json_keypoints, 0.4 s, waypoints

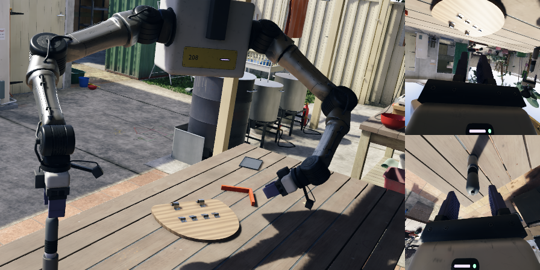R 497 -560 246, 0 0 -100, 100 5 0, 60. L 392 141 194, -56 -52 -65, 68 -73 0, 22. Base. Camera 1555 -685 801, -86 41 -30, 39 91 13
{"right": {"points": [497.8, -560.3, 365.6, 457.4, -562.4, 245.8, 537.4, -558.3, 245.5]}, "left": {"points": [458.6, 203.5, 272.4, 406.1, 126.0, 194.4, 377.5, 156.5, 194.5]}, "base": [0.0, 0.0, 0.000]}

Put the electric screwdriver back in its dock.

{"right": {"points": [497.9, -560.1, 405.3, 457.7, -562.1, 285.4, 537.7, -557.9, 285.2]}, "left": {"points": [458.7, 203.5, 272.1, 406.0, 126.1, 194.3, 377.5, 156.6, 194.3]}, "base": [-0.1, 0.1, 0.000]}
